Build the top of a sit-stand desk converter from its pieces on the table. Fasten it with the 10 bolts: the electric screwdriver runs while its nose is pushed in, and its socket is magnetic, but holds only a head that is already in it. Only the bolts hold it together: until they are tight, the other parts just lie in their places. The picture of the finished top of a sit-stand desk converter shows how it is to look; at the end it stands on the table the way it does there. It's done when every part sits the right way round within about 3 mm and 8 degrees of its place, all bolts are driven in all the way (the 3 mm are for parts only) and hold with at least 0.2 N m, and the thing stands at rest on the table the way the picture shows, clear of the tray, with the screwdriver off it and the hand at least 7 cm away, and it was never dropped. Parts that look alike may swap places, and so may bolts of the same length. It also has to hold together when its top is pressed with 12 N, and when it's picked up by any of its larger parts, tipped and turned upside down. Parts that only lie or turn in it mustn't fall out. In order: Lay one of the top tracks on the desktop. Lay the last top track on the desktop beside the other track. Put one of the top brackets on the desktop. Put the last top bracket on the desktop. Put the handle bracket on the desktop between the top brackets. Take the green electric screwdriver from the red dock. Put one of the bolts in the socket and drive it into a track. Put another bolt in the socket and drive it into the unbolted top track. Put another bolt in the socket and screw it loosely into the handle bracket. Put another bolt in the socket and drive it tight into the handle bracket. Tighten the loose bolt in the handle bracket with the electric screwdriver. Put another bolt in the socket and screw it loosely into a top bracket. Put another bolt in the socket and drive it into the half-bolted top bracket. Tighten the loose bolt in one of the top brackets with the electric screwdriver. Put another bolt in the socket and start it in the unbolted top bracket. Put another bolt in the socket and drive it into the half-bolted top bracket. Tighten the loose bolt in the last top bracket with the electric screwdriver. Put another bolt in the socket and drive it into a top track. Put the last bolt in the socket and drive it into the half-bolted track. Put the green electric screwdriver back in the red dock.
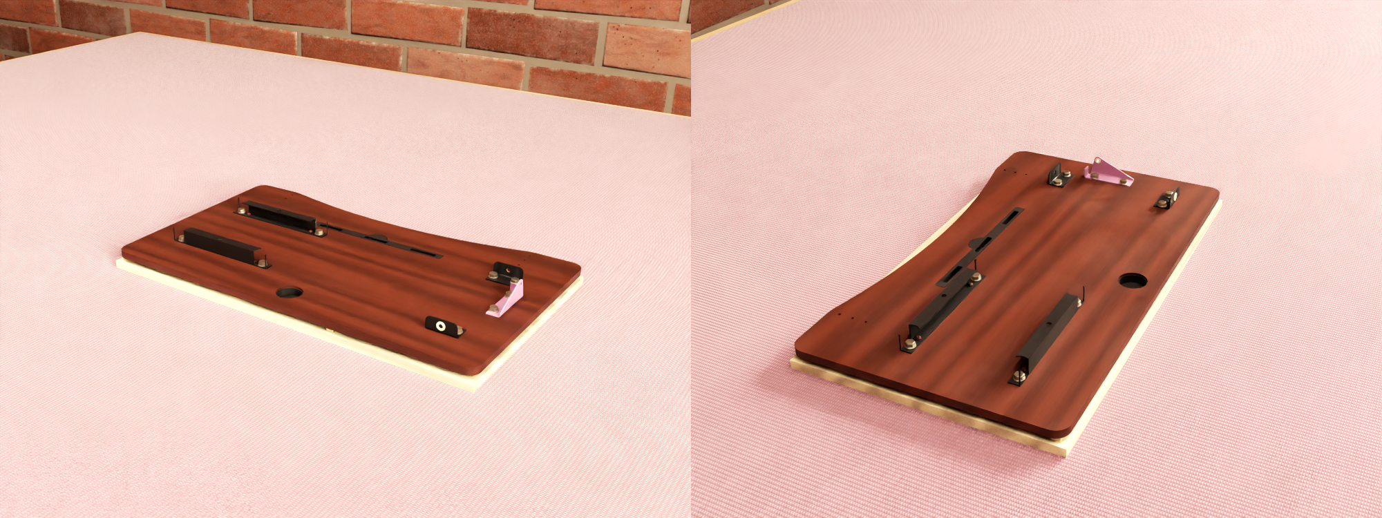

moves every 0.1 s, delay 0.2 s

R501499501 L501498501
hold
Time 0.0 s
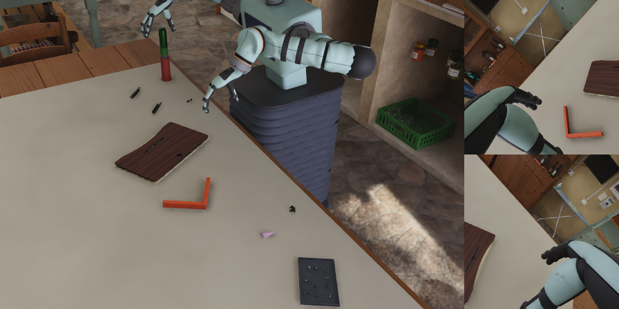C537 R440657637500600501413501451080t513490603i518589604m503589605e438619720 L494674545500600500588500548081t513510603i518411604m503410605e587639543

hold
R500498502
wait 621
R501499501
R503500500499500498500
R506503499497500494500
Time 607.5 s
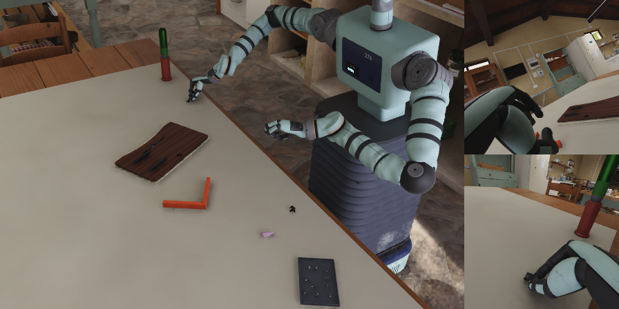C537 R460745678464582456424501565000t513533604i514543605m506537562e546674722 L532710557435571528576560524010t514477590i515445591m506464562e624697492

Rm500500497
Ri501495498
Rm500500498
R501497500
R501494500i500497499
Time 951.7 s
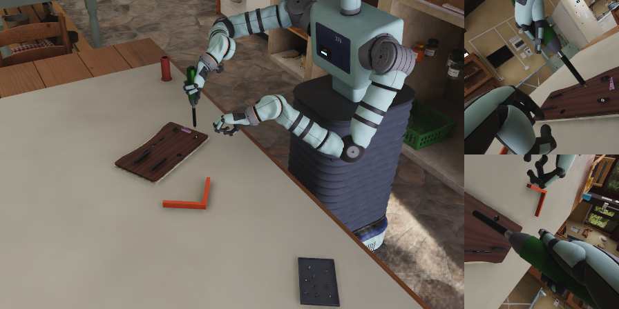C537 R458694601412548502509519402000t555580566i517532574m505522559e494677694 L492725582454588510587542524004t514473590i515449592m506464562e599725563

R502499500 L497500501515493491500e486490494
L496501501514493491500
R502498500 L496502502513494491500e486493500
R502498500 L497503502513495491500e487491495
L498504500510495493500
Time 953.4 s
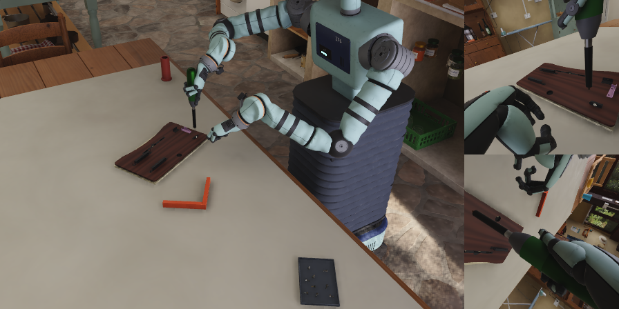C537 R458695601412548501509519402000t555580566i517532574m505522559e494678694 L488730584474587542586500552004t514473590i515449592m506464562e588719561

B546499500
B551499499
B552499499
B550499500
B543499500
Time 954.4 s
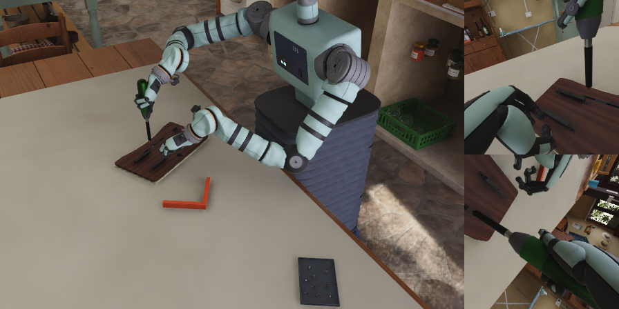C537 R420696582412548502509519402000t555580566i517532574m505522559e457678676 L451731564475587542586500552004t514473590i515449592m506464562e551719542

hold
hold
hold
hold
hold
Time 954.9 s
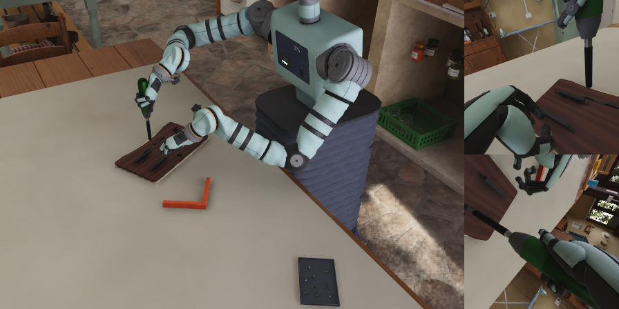C537 R421695582412548502509519402000t555580566i517532574m505522559e457678675 L451731564475587542586500552004t514473590i515449592m506464562e551719542

hold
hold
hold
hold
hold
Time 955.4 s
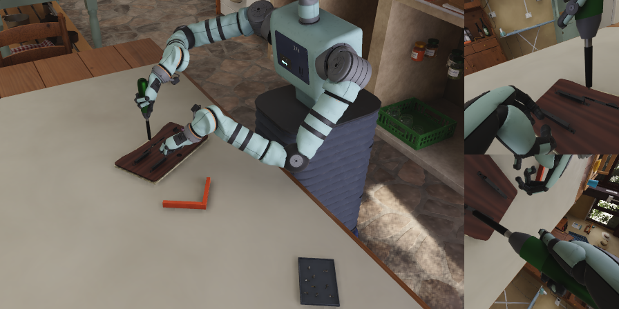C537 R421695582412548502509519402000t555580566i517532574m505522559e457678675 L451731565475587542586500552004t514473590i515449592m506464562e551719542

hold
R502498500 L501499500
R501500500 L501501500e499497494
R501502500 L500505500
R500504499 L499508499
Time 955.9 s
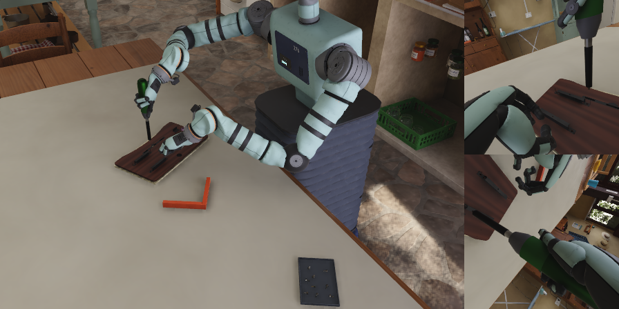C537 R421695582412548502509519402000t555580566i517532574m505522559e457678675 L451731565475587542586500552004t514473590i515449592m506464562e551719542

R500506499 L499510499e501499497
R500508500500500499500 L500511499
R500508500 L500508499e500498495
R500506499 L500505500
R500504499 L500502500
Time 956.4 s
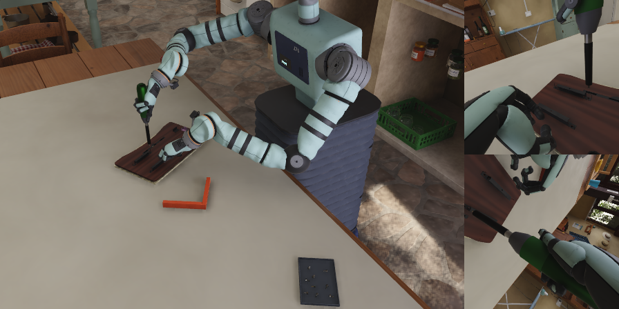C537 R420700582413548502509519402000t555580566i517532574m505522559e458680675 L450737564475587542586500552004t514473590i515449592m506464562e552719540

R501502500
hold
R502498500
hold
hold
hold
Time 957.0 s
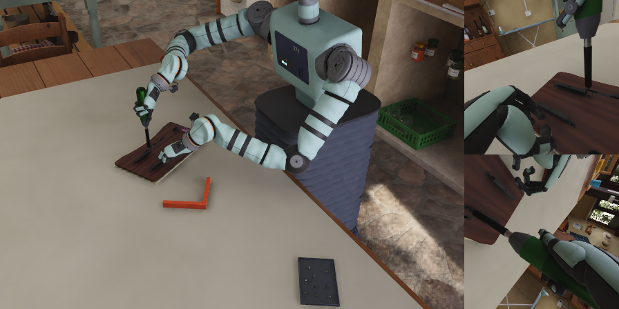C537 R420702581413548502509519402000t555580566i517532574m505522559e458682675 L450738564475587542586500552004t514473590i515449592m506464562e551718539

hold
hold
hold
hold
hold
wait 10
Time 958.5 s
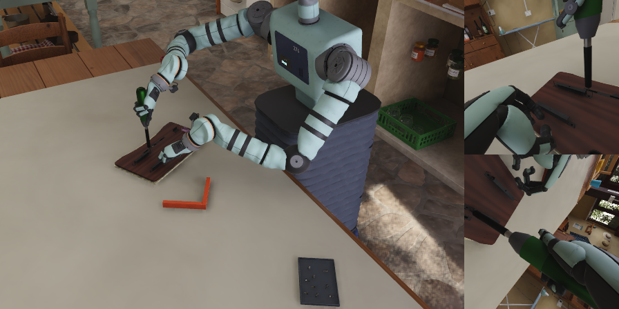C537 R420702581413548502509519402000t555580566i517532574m505522559e458682675 L450738564475587542586500552004t514473590i515449592m506464562e551718539

hold
hold
hold
hold
hold
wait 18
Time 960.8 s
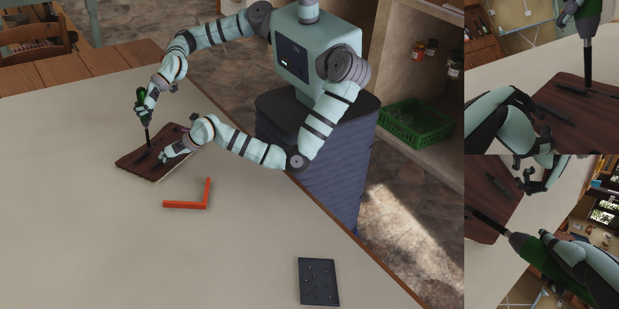C537 R420702581413548502509519402000t555580566i517532574m505522559e458682675 L450738564475587542586500552004t514473590i515449592m506464562e551718539

hold
hold
hold
hold
hold
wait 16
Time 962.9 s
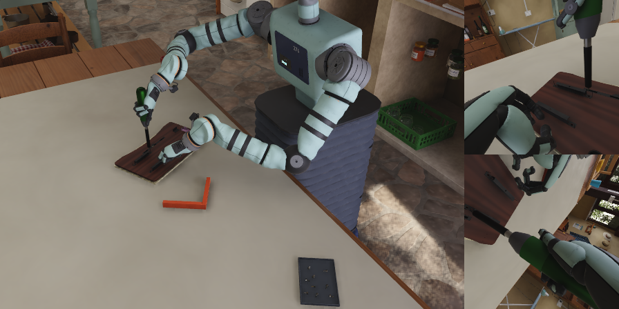C537 R420702581413548502509519402000t555580566i517532574m505522559e458682675 L450738564475587542586500552004t514473590i515449592m506464562e551718539

hold
hold
hold
hold
hold
Ri500498493
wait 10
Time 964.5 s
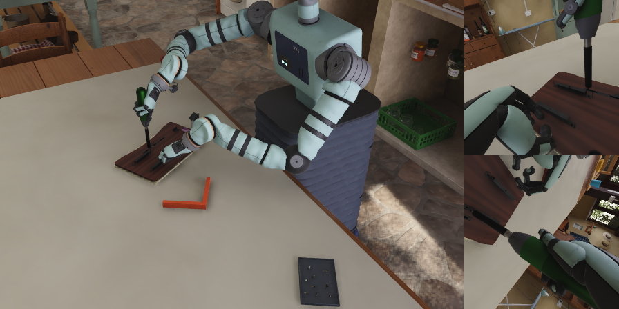C537 R420702581413548502509519402000t555580566i517532574m505522559e458682675 L450738564475587542586500552004t514473590i515449592m506464562e551718539

hold
hold
hold
hold
hold
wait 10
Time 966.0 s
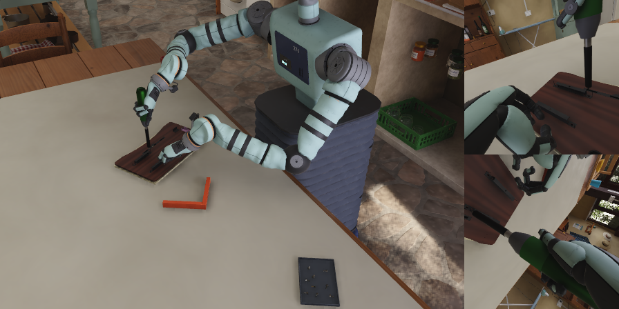C537 R420702581413548502509519402000t555580566i517532574m505522559e458682675 L450738564475587542586500552004t514473590i515449592m506464562e551718539

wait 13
R502499500
R505503501
R506506501
R504504500
R502501500
hold
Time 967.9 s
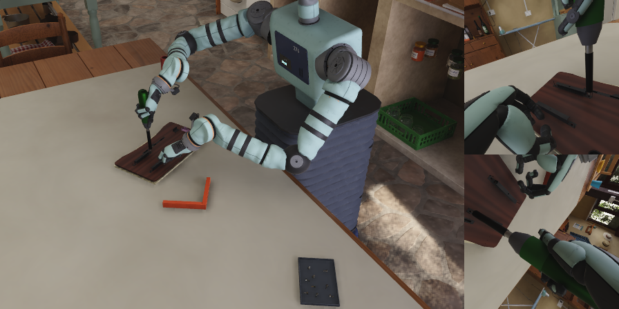C537 R421705582413549502509519402000t555580566i517532574m505522559e459683675 L450738564475587542586500552004t514473590i515449592m506464562e551718539

hold
hold
hold
hold
hold
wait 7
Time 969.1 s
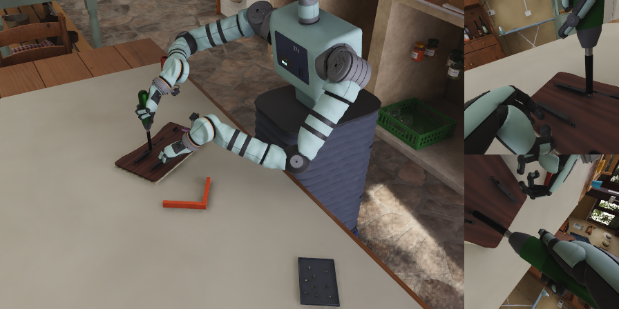C537 R421705582413548502509519402000t555580566i517532574m505522559e459684675 L450738564475587542586500552004t514473590i515449592m506464562e551718539

hold
hold
hold
hold
hold
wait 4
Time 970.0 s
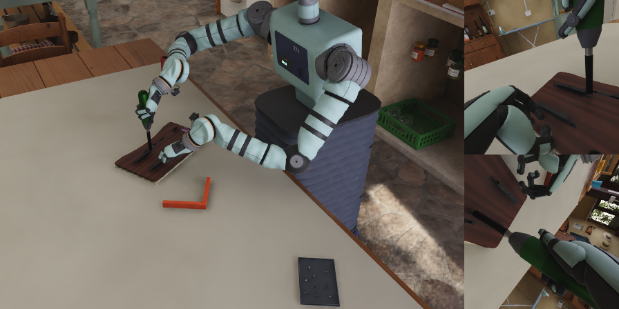C537 R421705582413548502509519402000t555580566i517532574m505522559e459684675 L450738564475587542586500552004t514473590i515449592m506464562e551718539

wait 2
R502498500
R502499500
R502500501
R501499501
R500498500
R500498500
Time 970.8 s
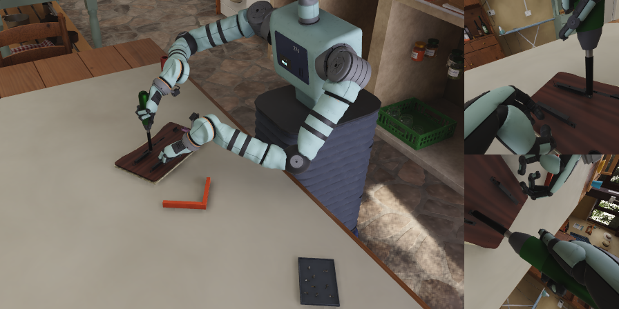C537 R421706582413549502509519402000t555580566i517532574m505522559e459684676 L450738564475587542586500552004t514473590i515449592m506464562e551718539

hold
R500498500
R500498500
R501499500
hold
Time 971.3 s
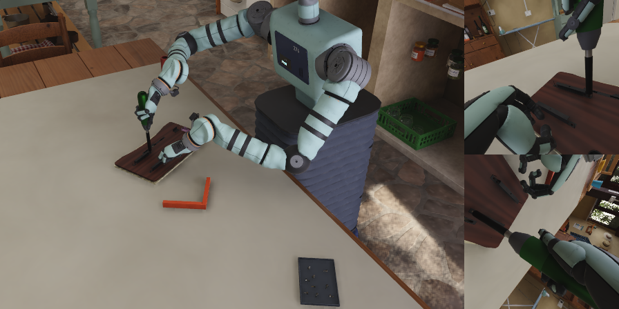C537 R420706582413548502509519402000t555580566i517532574m505522558e459684676 L450738564475587542586500552004t514473590i515449592m506464562e551718539

R502498499
R502498500
R501498501
R500498501
R501498500
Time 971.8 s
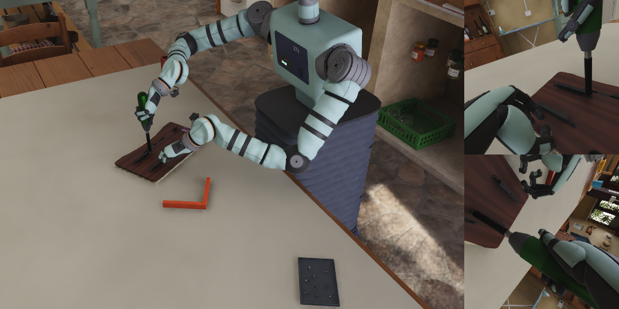C537 R420707581413549502509519402000t555580566i517532574m505522558e459684675 L450738564475587542586500552004t514473590i515449592m506464562e551718539

R502498499
R502498501
hold
R501498500
R501498499
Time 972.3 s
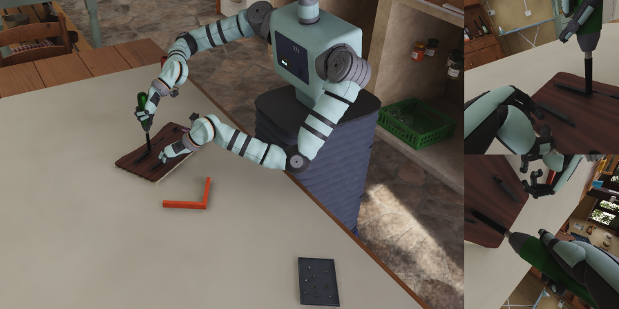C537 R420707582413548502509519402000t555580566i517532574m505522558e459685676 L450738564475587542586500552004t514473590i515449592m506464562e551718539

R502497500
R503497501
hold
R502498500
R501499500
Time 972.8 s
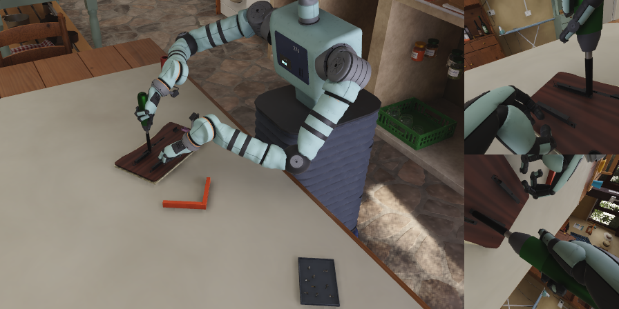C537 R420707582413549502509519402000t555580566i517532574m505522558e459685676 L450738564475587542586500552004t514473590i515449592m506464562e551718539

hold
R502498500
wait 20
R502497500
R503497499
hold
R503498500
